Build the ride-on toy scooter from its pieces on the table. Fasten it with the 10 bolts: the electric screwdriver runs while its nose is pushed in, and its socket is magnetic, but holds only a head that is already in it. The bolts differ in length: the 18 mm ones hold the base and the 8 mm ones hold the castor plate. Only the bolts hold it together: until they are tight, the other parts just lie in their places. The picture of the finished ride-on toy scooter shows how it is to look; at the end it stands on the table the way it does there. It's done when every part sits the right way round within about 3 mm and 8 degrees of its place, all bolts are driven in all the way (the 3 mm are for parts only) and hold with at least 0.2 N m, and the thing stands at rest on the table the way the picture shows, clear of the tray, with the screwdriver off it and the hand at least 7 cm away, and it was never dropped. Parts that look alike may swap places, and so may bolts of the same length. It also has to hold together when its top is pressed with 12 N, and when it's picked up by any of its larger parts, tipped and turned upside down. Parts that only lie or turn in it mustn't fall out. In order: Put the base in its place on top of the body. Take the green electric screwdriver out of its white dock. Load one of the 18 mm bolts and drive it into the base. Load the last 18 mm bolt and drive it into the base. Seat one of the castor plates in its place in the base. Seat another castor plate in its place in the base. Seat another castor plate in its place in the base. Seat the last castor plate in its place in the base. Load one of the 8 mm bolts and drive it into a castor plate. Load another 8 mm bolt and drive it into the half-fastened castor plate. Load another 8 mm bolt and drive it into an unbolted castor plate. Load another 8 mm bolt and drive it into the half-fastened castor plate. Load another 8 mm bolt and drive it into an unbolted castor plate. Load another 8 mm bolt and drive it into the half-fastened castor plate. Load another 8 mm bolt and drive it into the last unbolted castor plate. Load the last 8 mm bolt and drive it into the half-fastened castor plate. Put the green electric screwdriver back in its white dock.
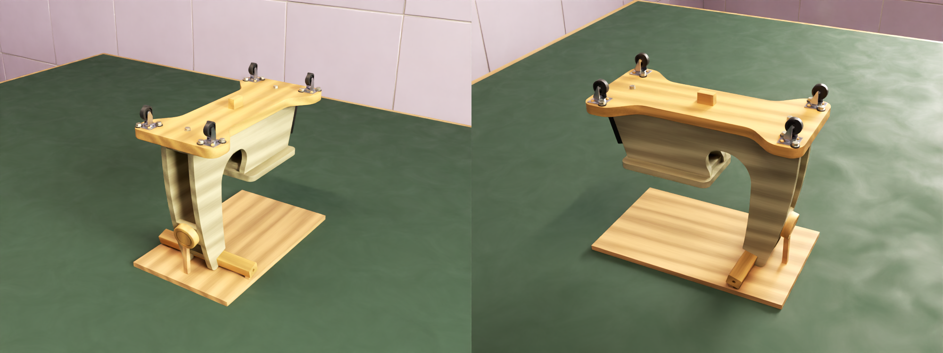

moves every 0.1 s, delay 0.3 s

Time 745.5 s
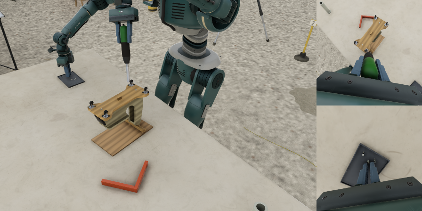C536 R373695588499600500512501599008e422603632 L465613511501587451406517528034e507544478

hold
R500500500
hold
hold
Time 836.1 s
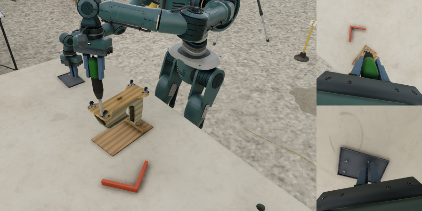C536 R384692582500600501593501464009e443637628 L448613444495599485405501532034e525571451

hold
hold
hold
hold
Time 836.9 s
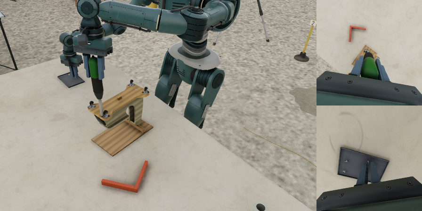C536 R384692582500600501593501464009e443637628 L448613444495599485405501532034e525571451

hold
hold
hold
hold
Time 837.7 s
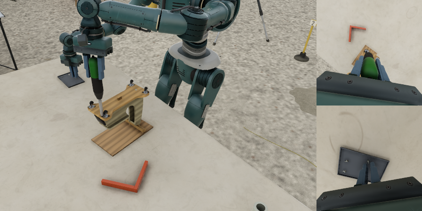C536 R384692582500600501593501464009e443637628 L448613444495599485405501532034e525571451

hold
L500505501
hold
L501507500
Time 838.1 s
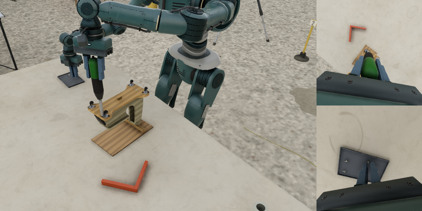C536 R384692582500600501593501464009e443637628 L448613444496599485405501532034e525571451

hold
hold
hold
hold
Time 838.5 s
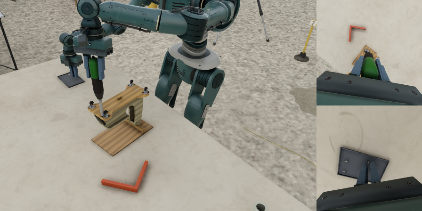C536 R384692582500600501593501464009e443637628 L448613444495599485405501532034e525571451

L500507501
hold
hold
hold
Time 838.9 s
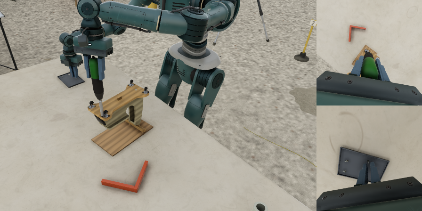C536 R384692582500600501593501464009e443637628 L448613444495599485405500532034e525571451

hold
hold
L501507500
hold
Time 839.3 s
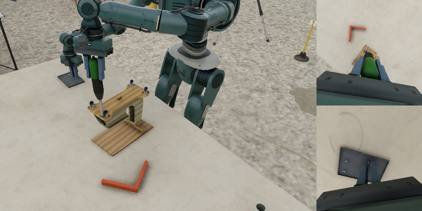C536 R384692582500600501593501464009e443637628 L448613444496599485405501532034e525571451

hold
hold
hold
hold
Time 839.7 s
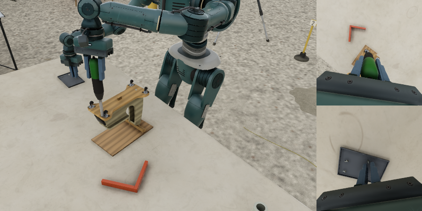C536 R384692582500600501593501464009e443637628 L448613444495599485405500532034e525571451

L500507501
hold
L500507501501501499500
hold
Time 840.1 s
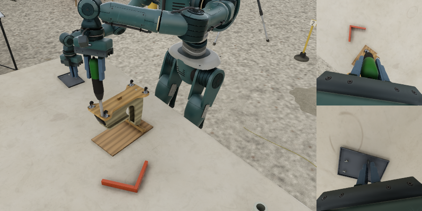C536 R384692582500600501593501464009e443637628 L448613444495599485405500531034e525572451

hold
hold
hold
hold
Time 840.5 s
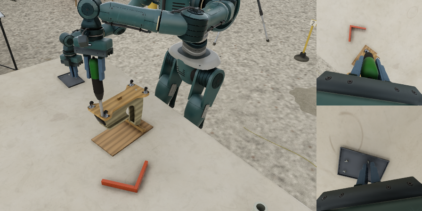C536 R384692582500600501593501464009e443637628 L448614444496599485405501531034e525571451

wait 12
L501506500
L501502500
L501498501
L500499505498500499500
L499500509495500498500
L498500512493500498500e494502503
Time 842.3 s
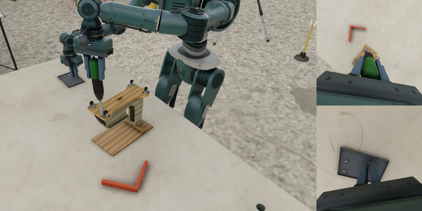C536 R384692582500600501593501464009e443637628 L448613444495599485405500531034e525571451

L498501513492500498500
L498502514491500498500
L498502515491500498500
L497503516491500498500
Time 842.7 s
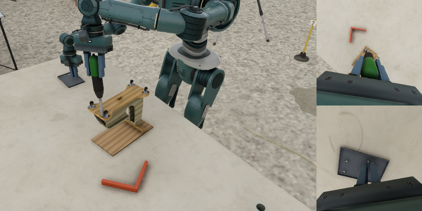C536 R384692582500600502593501464009e443637628 L448613448497597476405505531034e523571452

L497504515491500498500
L498505514492500498500e491496507
L498505511493500499500
L499505509495500499500e494494505
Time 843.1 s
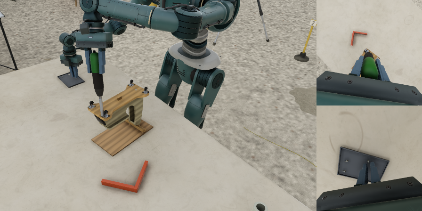C536 R384692582500600502593501464009e442637628 L447614453499593463405511530034e521570454

L499504507496500499500
L500502505
L500499503e499496501
L499496502
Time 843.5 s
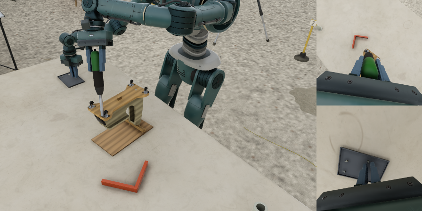C536 R384692582500600501593501464009e442637628 L446615458500587450405516528034e516567457

L499494503e499491503
hold
L500496501
hold
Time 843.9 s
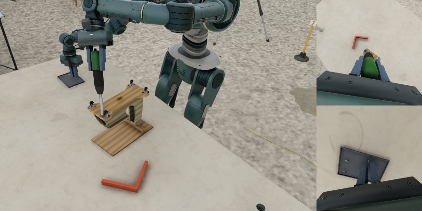C536 R384692582500600502593501464009e443636628 L446615459501587450406517528034e516566458

hold
hold
hold
hold
